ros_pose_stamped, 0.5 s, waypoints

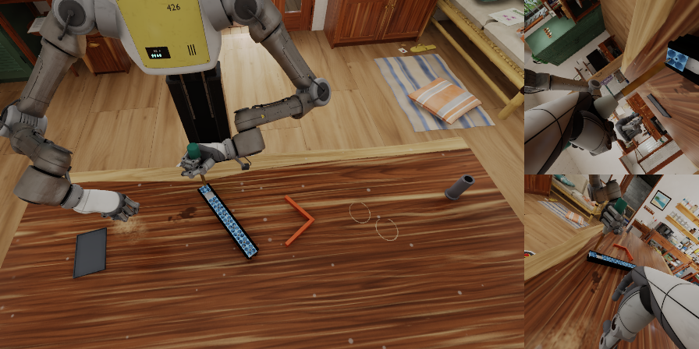R 544 -195 124, -1 0 -100, 5 100 0, 23, tips 15 23 122, 17 78 124, 6 47 80, -11 43 71. L 480 3 195, 77 -63 -3, 63 77 3, 0, tips 22 -64 115, 22 -41 72, 6 -40 72, -10 -37 66. Base. Camera 954 203 869, -56 4 -83, 11 99 -2
right_pose: {position: {x: 0.5436, y: -0.1949, z: 0.1240}, orientation: {x: -0.023, y: -1.000, z: 0.001, w: 0.003}}
right_gripper: {position: 0.0231}
right_thumb: {thumb_x: 0.0152, thumb_y: 0.0232, thumb_z: 0.1225}
right_index: {index_x: 0.0168, index_y: 0.0782, index_z: 0.1238}
right_middle: {middle_x: 0.0063, middle_y: 0.0468, middle_z: 0.0798}
right_ring: {ring_x: -0.0109, ring_y: 0.0432, ring_z: 0.0710}
left_pose: {position: {x: 0.4796, y: 0.0030, z: 0.1953}, orientation: {x: 0.251, y: 0.673, z: -0.223, w: 0.658}}
left_gripper: {position: 0.0000}
left_thumb: {thumb_x: 0.0225, thumb_y: -0.0640, thumb_z: 0.1155}
left_index: {index_x: 0.0215, index_y: -0.0409, index_z: 0.0724}
left_middle: {middle_x: 0.0057, middle_y: -0.0399, middle_z: 0.0724}
left_ring: {ring_x: -0.0098, ring_y: -0.0373, ring_z: 0.0658}
base: {forward: 0.0000, left: 0.0000, turn_left: 0.000}

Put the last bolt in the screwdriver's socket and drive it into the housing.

right_pose: {position: {x: 0.5436, y: -0.1950, z: 0.1241}, orientation: {x: -0.023, y: -1.000, z: 0.001, w: 0.003}}
right_gripper: {position: 0.0232}
right_thumb: {thumb_x: 0.0151, thumb_y: 0.0231, thumb_z: 0.1225}
right_index: {index_x: 0.0166, index_y: 0.0783, index_z: 0.1238}
right_ring: {ring_x: -0.0109, ring_y: 0.0432, ring_z: 0.0711}
left_pose: {position: {x: 0.4857, y: 0.0000, z: 0.1867}, orientation: {x: 0.252, y: 0.676, z: -0.222, w: 0.656}}
left_thumb: {thumb_x: 0.0235, thumb_y: -0.0711, thumb_z: 0.1109}
left_index: {index_x: 0.0218, index_y: -0.0468, index_z: 0.0624}
left_middle: {middle_x: 0.0053, middle_y: -0.0498, middle_z: 0.0643}
left_ring: {ring_x: -0.0109, ring_y: -0.0452, ring_z: 0.0595}
base: {forward: 0.0001, left: -0.0001, turn_left: 0.000}
